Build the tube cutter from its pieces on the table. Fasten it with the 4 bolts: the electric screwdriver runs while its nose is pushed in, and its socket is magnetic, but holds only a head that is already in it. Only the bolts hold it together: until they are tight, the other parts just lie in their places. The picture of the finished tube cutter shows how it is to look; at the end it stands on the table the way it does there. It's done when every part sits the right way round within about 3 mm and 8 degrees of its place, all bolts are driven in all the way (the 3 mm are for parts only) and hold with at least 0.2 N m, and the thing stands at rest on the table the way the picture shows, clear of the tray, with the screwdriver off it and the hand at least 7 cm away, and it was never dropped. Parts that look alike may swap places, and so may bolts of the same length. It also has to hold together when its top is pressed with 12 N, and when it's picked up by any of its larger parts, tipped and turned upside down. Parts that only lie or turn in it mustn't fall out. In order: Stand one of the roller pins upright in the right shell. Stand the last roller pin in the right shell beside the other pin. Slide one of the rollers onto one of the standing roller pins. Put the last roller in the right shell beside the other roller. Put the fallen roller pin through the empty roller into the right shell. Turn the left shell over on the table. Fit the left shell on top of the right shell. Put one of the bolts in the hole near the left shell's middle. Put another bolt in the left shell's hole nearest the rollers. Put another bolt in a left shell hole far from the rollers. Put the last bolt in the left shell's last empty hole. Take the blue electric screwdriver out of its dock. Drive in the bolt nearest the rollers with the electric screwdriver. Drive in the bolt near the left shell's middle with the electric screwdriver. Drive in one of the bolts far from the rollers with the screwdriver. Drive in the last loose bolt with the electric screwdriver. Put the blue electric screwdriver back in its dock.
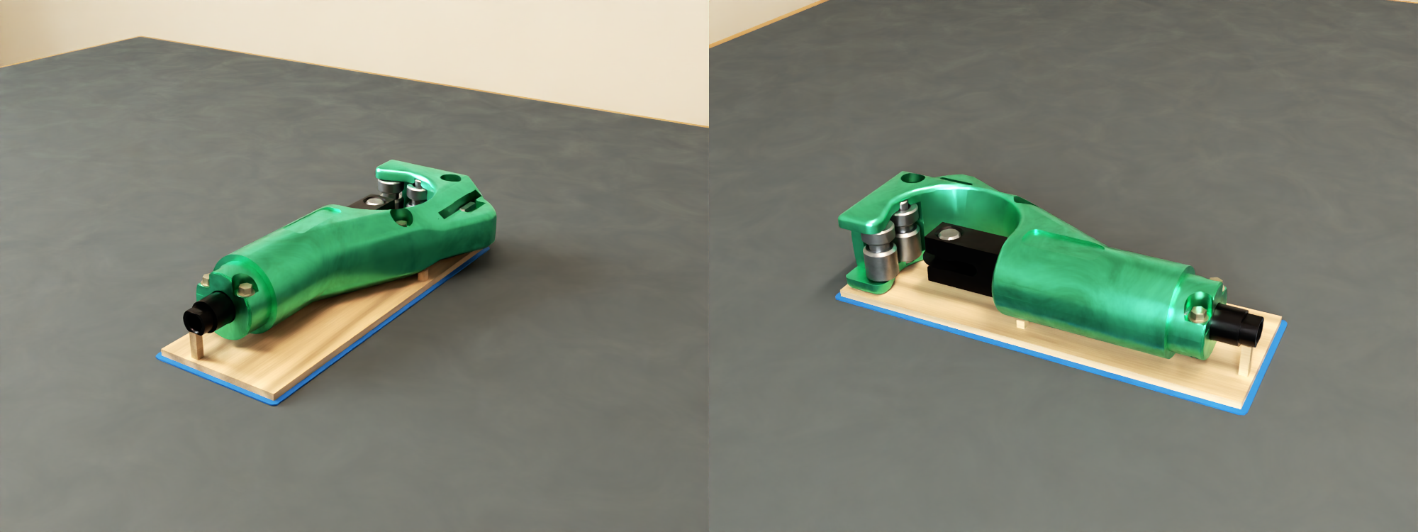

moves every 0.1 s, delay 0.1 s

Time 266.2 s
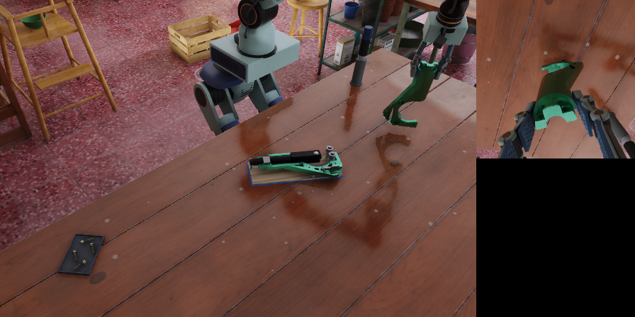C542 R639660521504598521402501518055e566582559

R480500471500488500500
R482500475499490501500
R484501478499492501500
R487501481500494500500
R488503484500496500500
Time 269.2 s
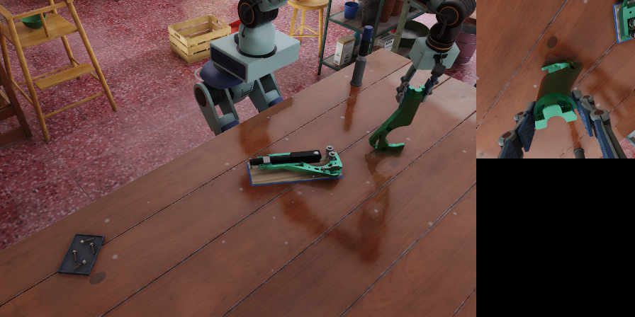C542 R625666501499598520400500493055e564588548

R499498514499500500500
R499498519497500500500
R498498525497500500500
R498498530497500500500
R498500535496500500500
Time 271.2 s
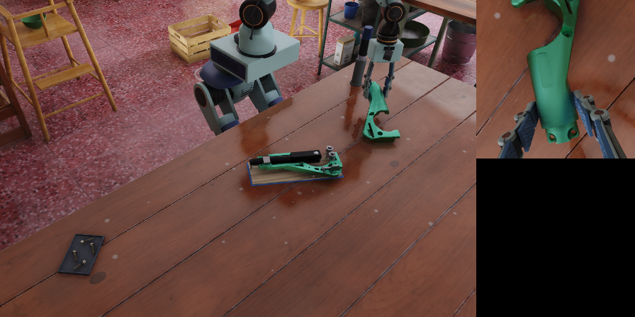C542 R621703558501599488400500492055e562568584

R500517505498500500500
R499515504
R499512503499500500500
R499508501
R499504501500500501500
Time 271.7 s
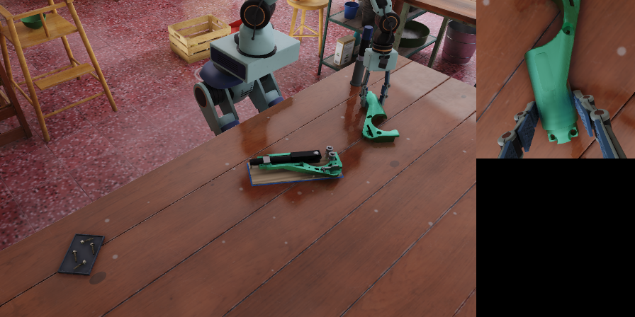C542 R621712560502599484400501492055e569572586

hold
hold
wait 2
R500501500499500500515
R500501500499500500512
hold
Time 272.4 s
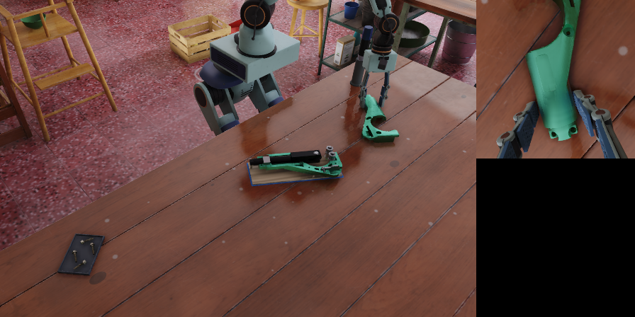C542 R621713560502598483400501492069e570573587

hold
hold
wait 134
R500499500
R499494500
R499487500
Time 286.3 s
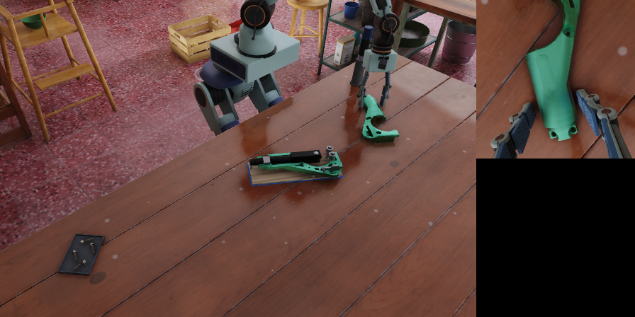C542 R621712560502599483400500492068e569572587

R499479500
R499474498501501500468
R496473489503506499500
R492475478505512499500
R489481467506515500500
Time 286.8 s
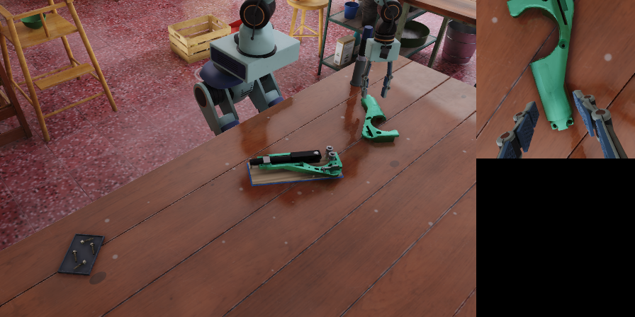C542 R619699555502599487400502501043e560567585

R488488462506515500500
R488497463506513500500
R489503466505512499500
R490507472504511499500
R492508479503510499500
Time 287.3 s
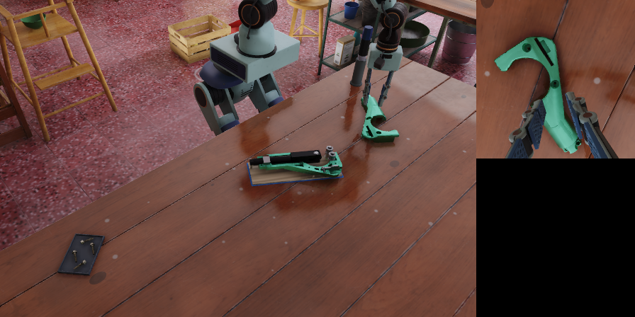C542 R613697538500600496403501523035e557568577

R495510485502508500500
R497511490502505500500
R498510495501503500500
R499507498
R500505501
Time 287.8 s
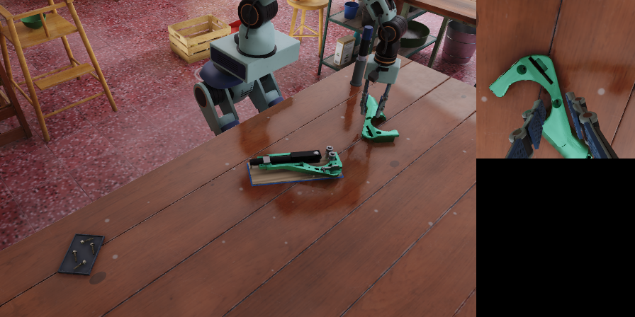C542 R611702532500600500406500534035e560571570

hold
R500500500
hold
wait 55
R500501500500500500497
R500505500
